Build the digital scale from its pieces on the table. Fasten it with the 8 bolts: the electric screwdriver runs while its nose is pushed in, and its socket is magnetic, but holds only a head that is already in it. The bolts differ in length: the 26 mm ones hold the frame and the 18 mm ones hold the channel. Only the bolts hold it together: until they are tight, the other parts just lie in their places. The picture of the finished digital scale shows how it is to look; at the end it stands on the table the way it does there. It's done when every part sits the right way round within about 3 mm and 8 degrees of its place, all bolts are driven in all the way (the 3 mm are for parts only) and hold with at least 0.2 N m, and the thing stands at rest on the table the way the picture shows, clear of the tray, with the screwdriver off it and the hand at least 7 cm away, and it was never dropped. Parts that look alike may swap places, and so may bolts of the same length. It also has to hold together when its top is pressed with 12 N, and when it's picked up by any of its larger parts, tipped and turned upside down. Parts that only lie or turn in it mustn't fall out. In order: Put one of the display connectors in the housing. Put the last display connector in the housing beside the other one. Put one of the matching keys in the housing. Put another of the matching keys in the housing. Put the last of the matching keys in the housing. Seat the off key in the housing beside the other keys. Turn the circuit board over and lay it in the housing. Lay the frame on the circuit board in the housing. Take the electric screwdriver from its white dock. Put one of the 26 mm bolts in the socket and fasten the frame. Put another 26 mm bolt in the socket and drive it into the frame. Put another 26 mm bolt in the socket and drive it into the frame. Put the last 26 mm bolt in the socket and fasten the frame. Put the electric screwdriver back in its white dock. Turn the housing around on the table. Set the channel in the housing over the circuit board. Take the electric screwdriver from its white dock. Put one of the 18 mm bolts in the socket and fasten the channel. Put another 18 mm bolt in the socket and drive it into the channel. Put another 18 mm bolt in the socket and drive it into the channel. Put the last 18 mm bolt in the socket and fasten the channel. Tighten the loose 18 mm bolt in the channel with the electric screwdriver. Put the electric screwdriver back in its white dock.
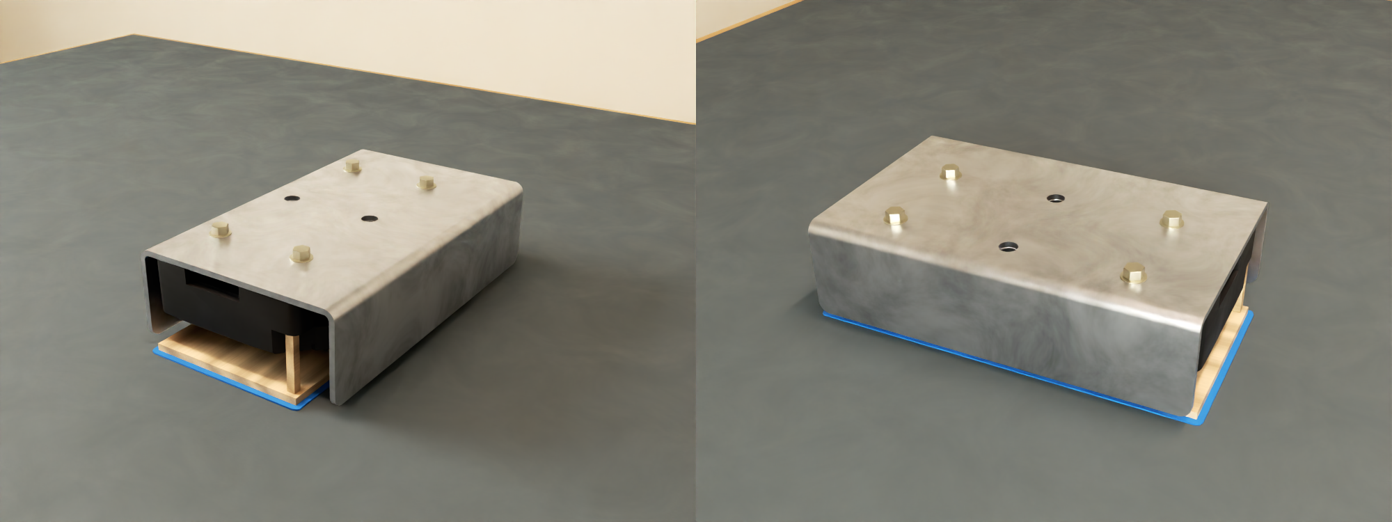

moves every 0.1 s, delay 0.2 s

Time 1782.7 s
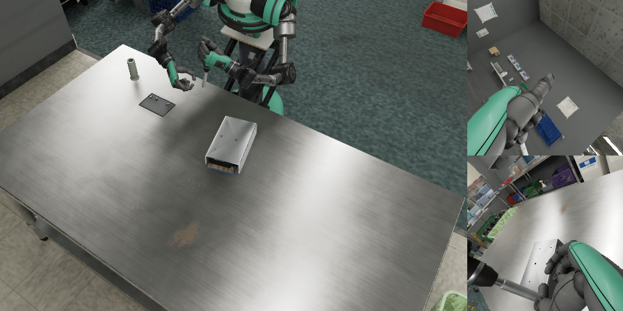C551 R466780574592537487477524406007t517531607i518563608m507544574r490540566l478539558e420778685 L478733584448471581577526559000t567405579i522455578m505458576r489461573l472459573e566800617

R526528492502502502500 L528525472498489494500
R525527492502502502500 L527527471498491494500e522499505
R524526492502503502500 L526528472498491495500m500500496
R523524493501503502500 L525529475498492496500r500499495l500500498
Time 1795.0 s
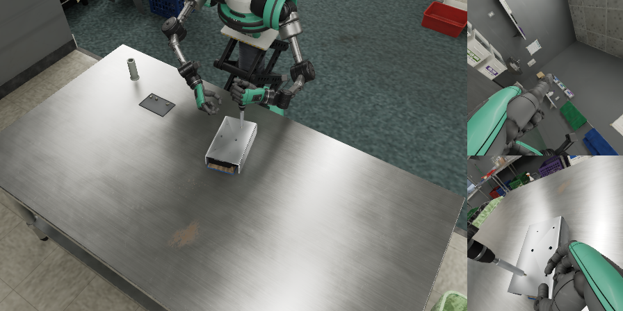C551 R488804566589543483469528409007t517531607i518563608m507544574r490540566l479539559e431784679 L500763562423485562559518579000t567405580i521456577m505459575r489462572l473460572e582805625

L500506500
L499505500
L499506500
L499506500
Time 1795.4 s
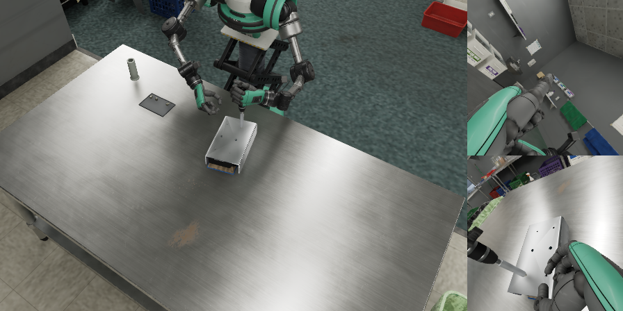C551 R488804566589543483469527409007t517531607i518563608m507544574r490540566l479539559e431784679 L500765562423485562559519579000t567405580i521456577m505459575r489462572l473460572e581805625

hold
L499505499
L500506498
L500505499
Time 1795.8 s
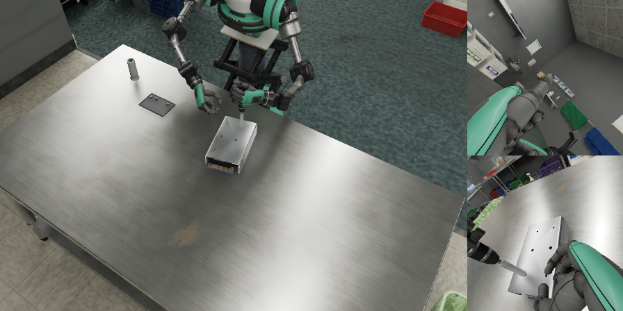C551 R488804566589543483469527409007t517531607i518563608m507544574r490540566l479539559e431784679 L500766562422486562559519579000t567405580i521456577m505459575r489462572l473460572e581805625

hold
L500505499
hold
L500505499
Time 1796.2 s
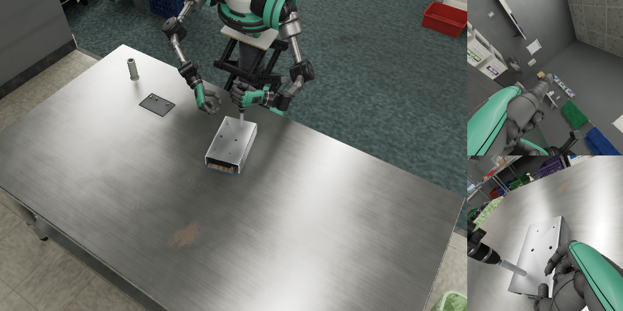C551 R488804567589543483469527409007t517531607i518563608m507544574r490540566l479539559e431784679 L500766562423486562559519578000t567405580i521456577m505459575r489462572l473460572e581806625

hold
hold
Le481513506
Le481513506
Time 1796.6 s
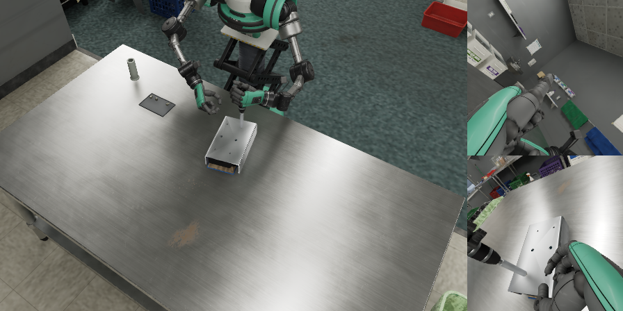C551 R488804566589543483469527409007t517531607i518563608m507544574r490540566l479539559e431784679 L500766562423486562559519578000t567405580i521456577m505459575r489462572l473460572e581806625

hold
L500505499
L500506499
hold
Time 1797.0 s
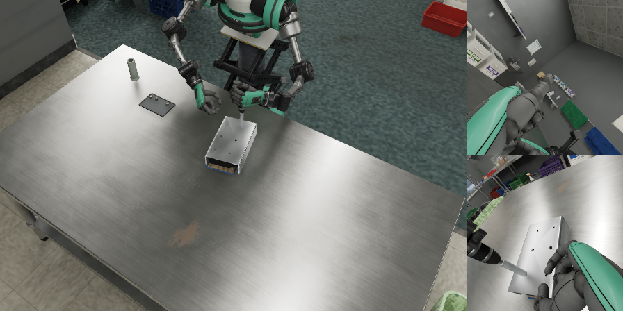C551 R488804566589543483469527409007t517531607i518563608m507544574r490540566l479539559e431784679 L500766562423486562559519578000t567405580i521456577m505459575r489462572l473460572e581806625

hold
L500505499
hold
hold
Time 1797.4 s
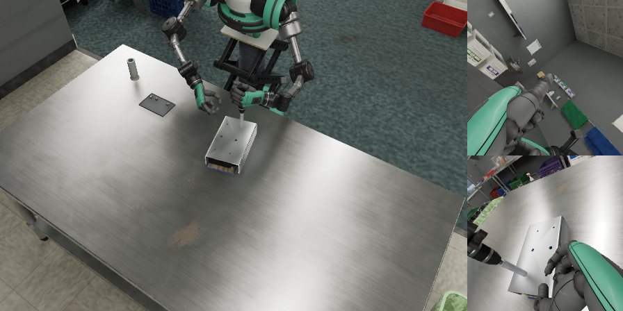C551 R488804566589543483469527409007t517531607i518563608m507544574r490540566l479539559e431784679 L500767562423486562559519578000t567405580i521456577m505459575r489462572l473460572e581806625

hold
Le475515507
hold
L499502499
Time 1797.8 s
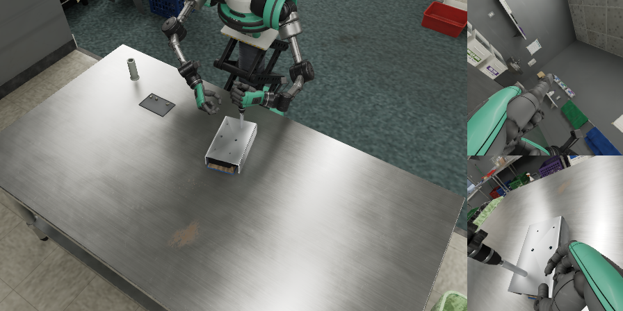C551 R488804566589543483469527409007t517531607i518563608m507544574r490540566l479539559e431784679 L500767562423486562559519578000t567405580i521456577m505459575r489462572l473460572e577808626

L499498499501500500500
L500496499
L500493500
L500489501
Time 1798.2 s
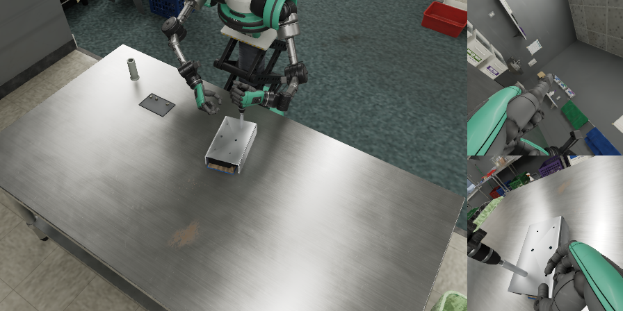C551 R488804566589543483469528409007t517531607i518563608m507544574r490540566l479539559e431784679 L500766561422485561559518579000t567405580i521457577m505459575r489462572l473460572e575809626

L501485502
L501485502
L500484501
L500488500
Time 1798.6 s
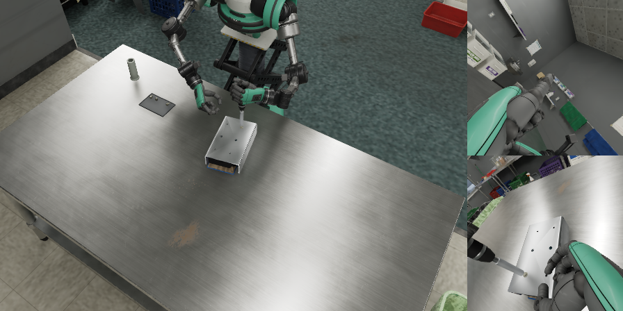C551 R488804566589543483469527409007t517531607i518563608m507544574r490540566l479539559e431784679 L500761562422485561559518579000t567405580i521457577m505459575r489462572l473460572e575808625

L500494500
hold
hold
hold
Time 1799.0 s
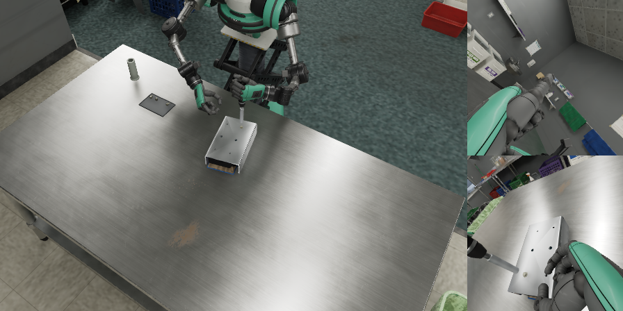C551 R488804566589543483469528409007t517531607i518563608m507544574r490540566l479539559e431784679 L500758561423485561559518579000t567405580i521457577m505459575r489462572l473460572e575807624

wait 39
R499499502502501500500 L500498501
R495500506507504500500e492491501 L500494501
R490502510513507501500 L500490501
R486503514518509501500 L499486503500501500500
R482504517522511501500 L497484504501502501500
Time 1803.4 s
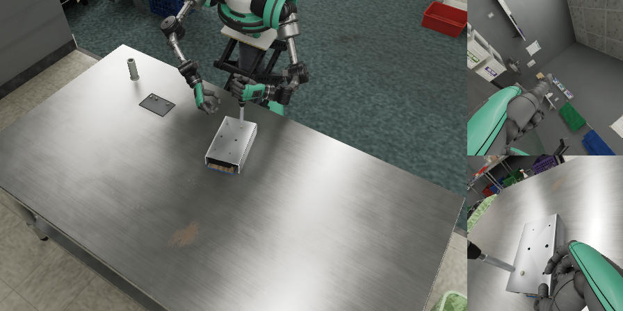C551 R486804568587545483464537414007t517531607i518563608m507544574r490540566l479539559e428781680 L500756562423485561559518579000t567405580i521457577m505459575r489462572l473460572e575806623

R480504518524513502500 L493482506501503502500
R479504518524513503500 L490481508502504502500
R477504519523514504500 L490480509502504502500
R475504521522515506500 L489480510502504503500
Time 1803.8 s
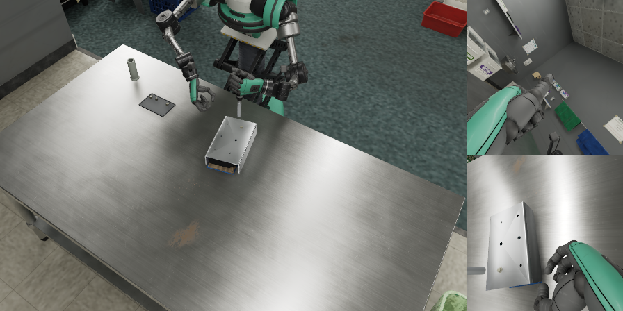C551 R477807576583554483448561440007t517531607i518563608m507544574r490540566l479539559e424774680 L497749564426481564562518577000t567405580i521457577m505459575r489462572l473460572e573804621

R474505521521515508500e495481499 L487480511502505503500
R473505521520515509500 L485481511503505503500
R471506521519516511500 L484484510503505503500
R470505522517516513500t500501500 L483485510503505503500
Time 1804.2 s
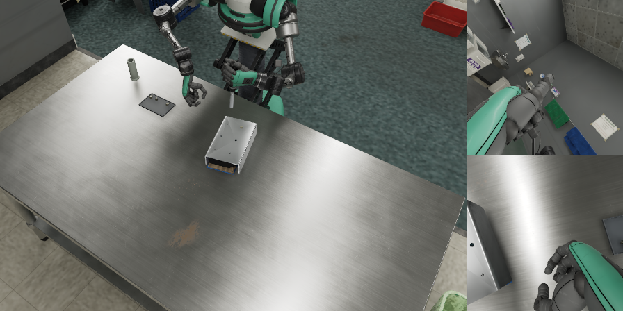C551 R465810584572567483431568474007t517531607i518563608m507544574r490540566l479539559e421767680 L492740568432475569566518573000t567405580i521457577m505459575r489462572l473460572e568803619

R469505523516516515500i500499500 L481489511503506503500
R469506523515516517500 L480490511502506504500e485498499
R469507522514515518500 L477493510503505504500
R469508523513515519500 L477495509503505503500
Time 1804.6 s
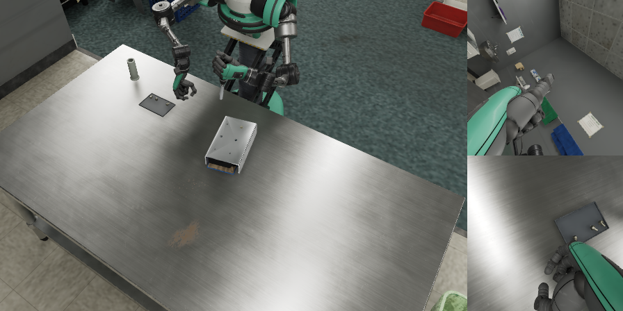C551 R450813594551585485415552509006t517532607i518562608m507544574r490540566l479539559e421762680 L484735573440468573572519567000t567405580i521457577m505459575r489462572l473460572e562802618

R468508524511515521500e503492497 L477498509502505502500
R468508523510514522500 L479498509502504502500
R469509521510513521500 L483498507502503502500
R473512519510512519500 L486499505501502502500
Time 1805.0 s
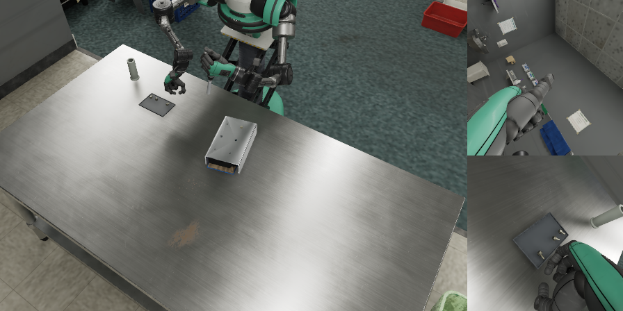C551 R435817604520598492409522535006t517532607i518562608m507544574r490540566l479539559e422759679 L474734576447462576575519563000t567405580i521457577m505459575r489462572l473460572e554802618

R483517511507507512500 L490500503501502501500
R492519505503503506500 L493500503
R498511502 L497499502500500500500
hold
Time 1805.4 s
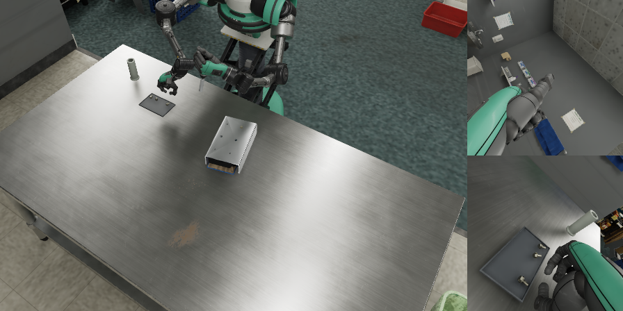C551 R426824609501600500412501547006t517532607i518562608m507544574r490540566l479539559e424762677 L469734578450459576577519561000t567405580i521457577m505459575r489462572l473460572e550802618

hold
hold
R500500500
hold
hold
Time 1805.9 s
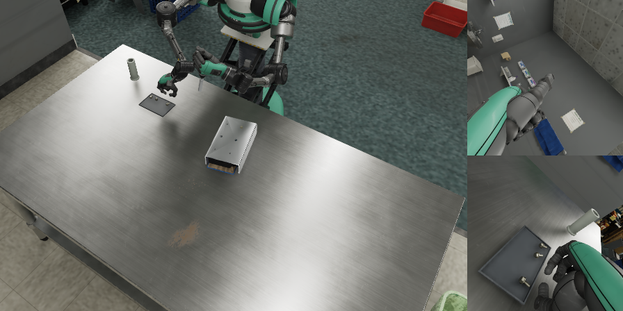C551 R425825609500600500412500547006t517532607i518562608m507544574r490540566l479539559e424763677 L469734578450459576577520561000t567405580i521457577m505459575r489462572l473460572e550802619

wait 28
R500501500
R499507497
R499513495500501500500
R499518494
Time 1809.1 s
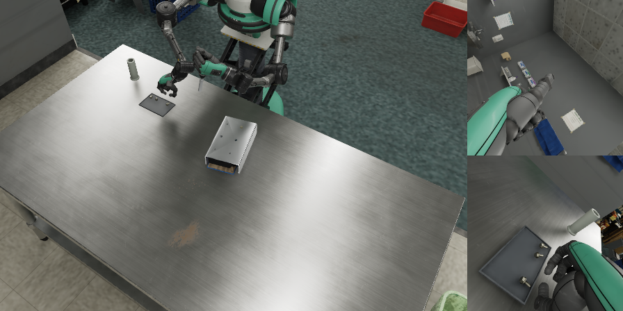C551 R425826609500600500412500547006t517532607i518562608m507544574r490540566l479539559e425763677 L469734578450459576577520561000t567405580i521457577m505459575r489462572l473460572e550802619

R498519494e510507494
R499517497
R500511499
R500506500
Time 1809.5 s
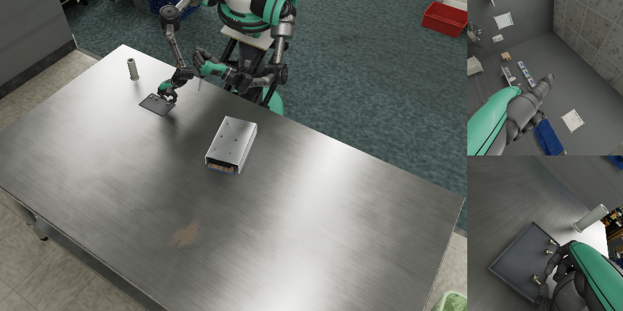C551 R425834606500600500412500548006t517532607i518562608m507544574r490540566l479539559e429767675 L469734578450459576577520561000t567405580i521457577m505459575r489462572l473460572e550802619

hold
hold
hold
hold
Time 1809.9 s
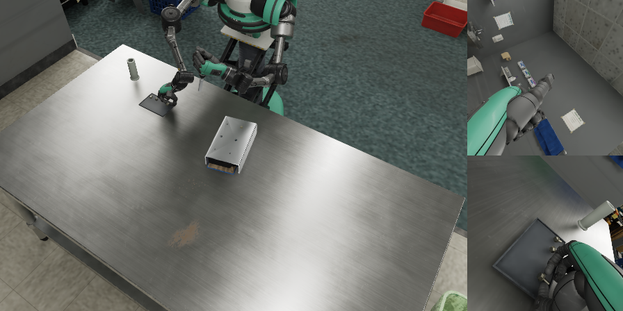C551 R425836606500600500412500548006t517532607i518562608m507544574r490540566l479539559e430768675 L469734578450459576577520561000t567405580i521457577m505459575r489462572l473460572e550802619

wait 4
R501500501
R502500501
R502501501
R502502501
R501503501
R501503500
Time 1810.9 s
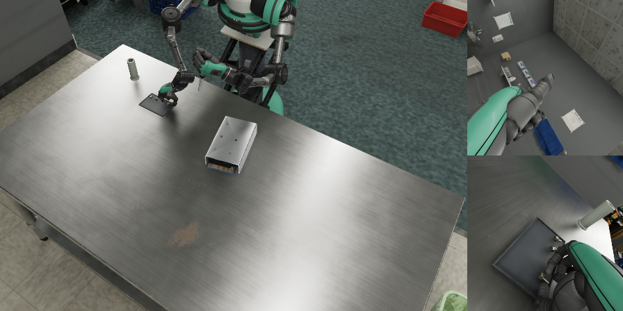C551 R425837606500600500412500548006t517532607i518562608m507544574r490540566l479539559e430768675 L469734578450459576577520561000t567405580i521457577m505459575r489462572l473460572e550802619

R500499500
R500499501
hold
hold
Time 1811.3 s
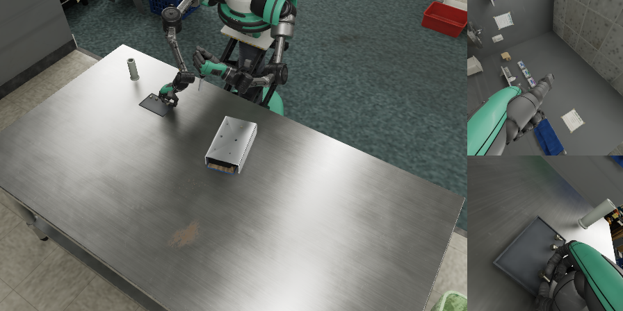C551 R425837606500600500412500548005t517533606i518562608m507544574r490540566l479539559e430768675 L469734578450459576577520561000t567405580i521457577m505459575r489462572l473460572e550802619

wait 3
Ri500499500
R500501500t500500499i500498499
R500503500t501504498i501495498m500500498r500500498l500500499
R501504500t501509496i501492496m500500497r500500497l500500497
R500504500t502513494i502488494m500500497r500500497
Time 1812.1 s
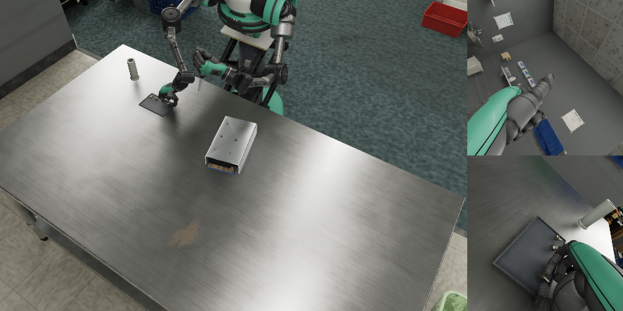C551 R425837606500600500412500548004t517533606i518560607m507544574r490540566l479539559e430768675 L469734578450459576577520561000t567405580i521457577m505459575r489462572l473460572e550802619

Rm500500497r500500497l501500497
R499503501t501505499i501494498m500500497r500500497
Rt501506499m500500497r500500497l501501498
Rt502510496i502490495m500500497r500500497l500500498
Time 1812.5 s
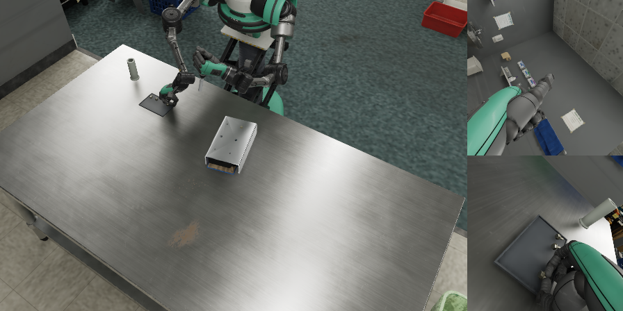C551 R425838606500600500412500547000t518540603i519555605m507544570r490540562l479539556e430769674 L469734578450459576577520561000t567405580i521457577m505459575r489462572l473460572e550802619

Rt502511495i502489494m500500497l500500498
Rt502512494i502487493m500500497r500501497l500500498
Rm500500497l500501498
Rm500501498
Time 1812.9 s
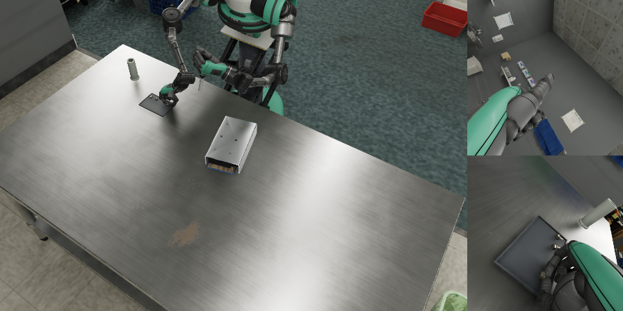C551 R425838606500600500412500548000t518540603i520555605m507544566r490540559l479539553e430769674 L469734578450459576577520561000t567405580i521457577m505459575r489462572l473460572e550802619

Ri501488493m500501498r500501499l500501499
Rl500501499
R500503501t503512494r499501499
Rr499501499
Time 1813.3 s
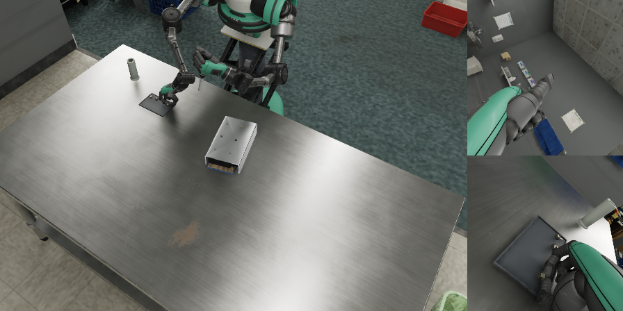C551 R425838606500600499412500548000t517540603i520554606m507545563r490542557l479541551e430769674 L469734578450459576577520561000t567405580i521457577m505459575r489462572l473460572e550802619

Rl500501500
Rr500501499
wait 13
Rt504512494
hold
Ri502488492
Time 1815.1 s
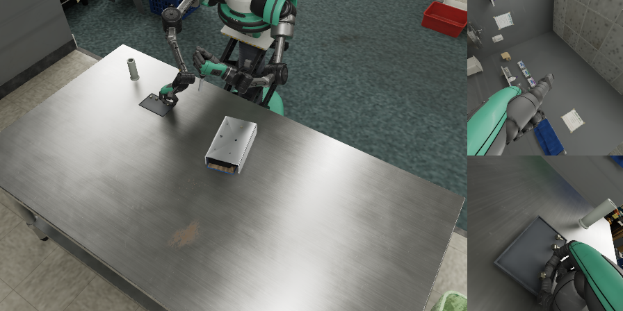C551 R425838606500600499412500547000t517540603i520554606m507545563r490543556l478542551e430769674 L469734578450459576577520561000t567405580i521457577m505459575r489462572l473460572e550802619

hold
hold
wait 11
R500496501
R500487501
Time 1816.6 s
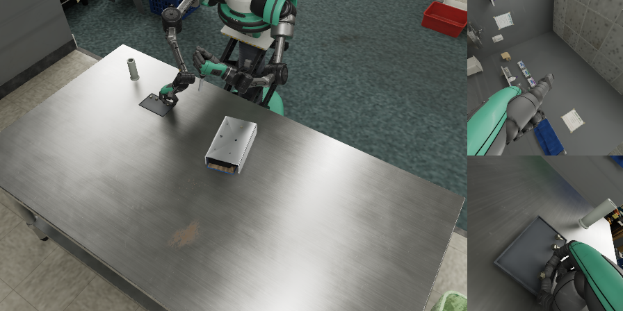C551 R425838606500600499412500547000t517540603i520554606m507545563r490543556l478542551e430769674 L469734578450459576577520561000t567405580i521457577m505459575r489462572l473460572e550802619

R502480499499498498500t503512495
R506476496497495497500t503512494
R513477492494490494500
R520478487490484489500i503487491
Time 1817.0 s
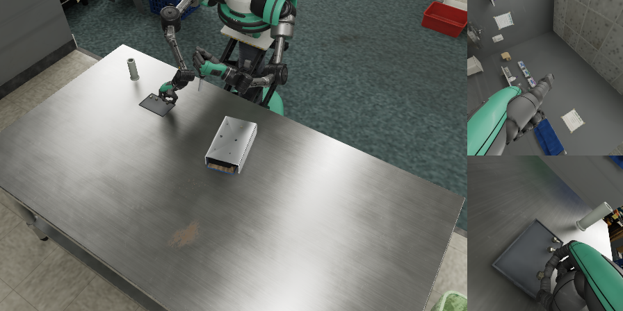C551 R426832606502600498411502545000t518540604i519554606m507545563r490543556l478542551e427765676 L469734578450459576577520561000t567405580i521457577m505459575r489462572l473460572e550802619

R524480485488481487500e481489513
R525479484486481486500i503487491
R524482485485481486500
R521484486484482486500
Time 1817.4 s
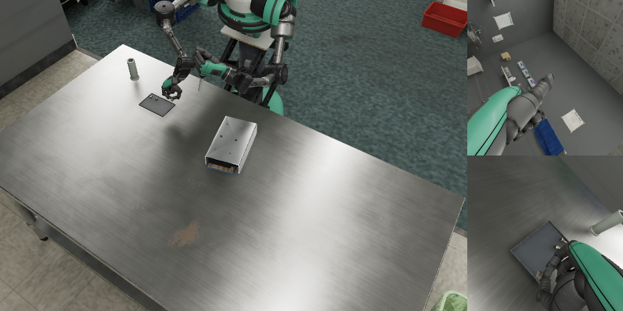C551 R436822599519597486405522521000t519540604i519554606m507545562r490543556l478542551e420761681 L469734578450459576577520561000t567405580i521457577m505459575r489462572l473460572e550802618

R520486487483484485500
R519486488482485484500
R517487488482485484500e485510520
R516488488482485484500
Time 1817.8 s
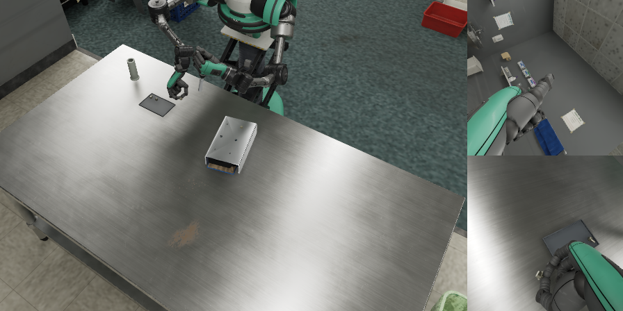C551 R446815593545585472411544489000t519540604i519554606m507545562r490543556l478542551e412764688 L469734578450459576577520561000t567405580i521457577m505459575r489462572l473460572e550802618

R516489489482486484500
R515491490481486484500
R514491489481487483500
R514492489481488483500t501512493
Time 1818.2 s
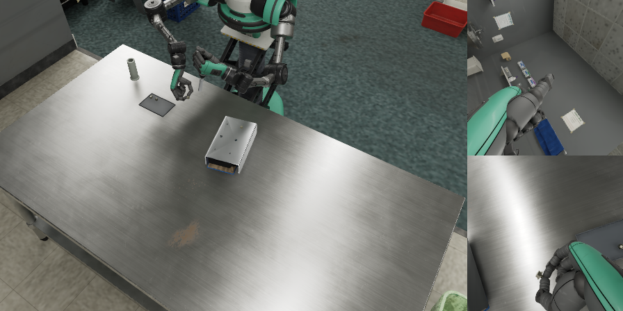C551 R455809587570563466429556457000t519540605i519554606m507545562r490543556l478542551e408770695 L469734578450459576577520561000t567405580i521457577m505459575r489462572l473460572e550802619

R514493489481488483500
R513494489481488483500
R513493489481488483500
R513490488482488483500
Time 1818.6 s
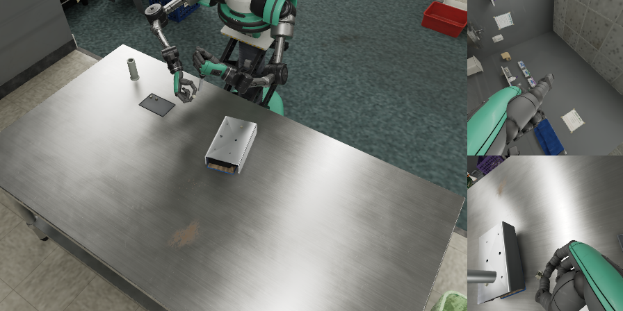C551 R462804583589534468454555430000t519540605i519554606m507545562r490543556l478542551e410782698 L469734578450459576577520561000t567405580i521457577m505459575r489462572l473460572e550802619

R510485489486492487500
R507481492493497493500
R504485497
R502493500499500499500
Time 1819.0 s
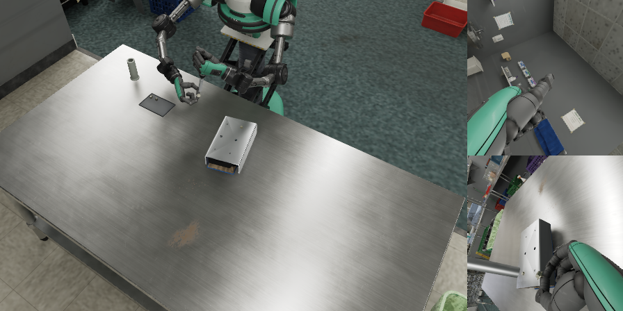C551 R467798578597508477476545414000t519540605i519554606m507545562r490543556l478542551e417791695 L469734577450459576577519561000t567405580i521457577m505459575r489462572l473460572e550802619

R501499500
R501500500
hold
hold
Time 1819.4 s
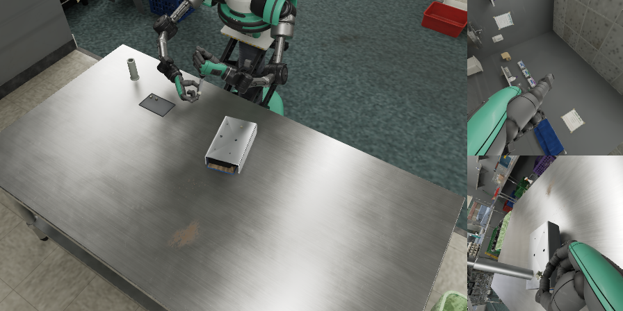C551 R468795577597506477477544413000t519540605i519554606m507545562r490543556l478542551e418791694 L469734578450459576577520561000t567405580i521457577m505459575r489462572l473460572e550802619

hold
Rt500512493
hold
hold
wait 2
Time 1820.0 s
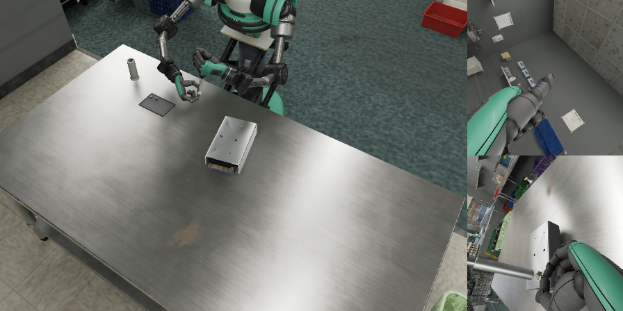C551 R468795577597506477477544413000t519540605i519554606m507545562r490543556l478542551e418791695 L469734578450459576577520561000t567405580i521457577m505459575r489462572l473460572e550802619

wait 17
Rt500512493
hold
R500498500499500500500
R500497500497500499500e500500500
R501496500496500499500
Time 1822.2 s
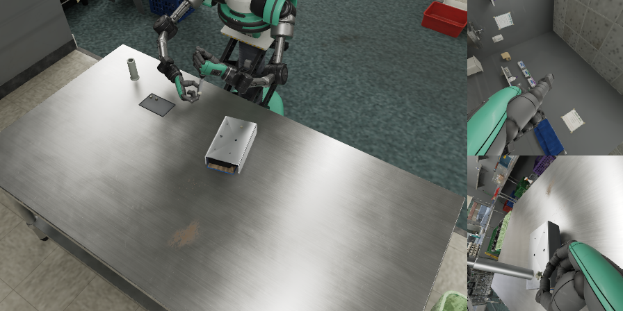C551 R468794577597506477477544413000t519540605i519554606m507545562r490543556l478542551e418791695 L469734578450459576577520561000t567405580i521457577m505459575r489462572l473460572e550802619

R501496500
R501496500
R501496499
hold
